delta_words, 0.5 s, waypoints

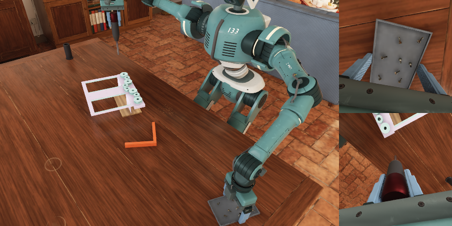R -271 480 1294, 0 100 0, -98 0 -19, 38. L 235 780 459, -1 100 0, 31 0 -95, 96. Base. Camera 1554, 1 64 77, 100 -2 0

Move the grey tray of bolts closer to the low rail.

R up 2 tipaway 0 close 10 L right 1 up 9 close 6
